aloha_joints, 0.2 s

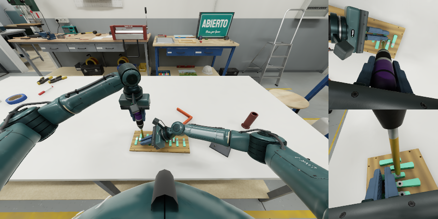R joints 56 20 -89 79 114 -28 115, 441 112 33, 0 86 -51, 100 0 0, 7. L joints 71 30 -66 98 75 -106 64, 467 115 184, 2 0 -100, -1 100 0, 32. Torso joints 381. Base. Head 0 42. Camera 113 0 556, 74 0 -67, 0 -100 0
[1.243, 0.515, -1.156, 1.718, 1.308, -1.846, 1.109, 0.29, 0.983, 0.344, -1.558, 1.378, 1.992, -0.497, 2.013, 0.07, 0.381, 0.000, 0.000, 0.000, 0.003, 0.733]

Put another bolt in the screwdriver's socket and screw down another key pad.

[1.244, 0.515, -1.156, 1.718, 1.307, -1.846, 1.106, 0.00, 0.983, 0.343, -1.560, 1.376, 1.991, -0.497, 2.013, 0.08, 0.381, 0.000, 0.000, 0.000, 0.003, 0.733]
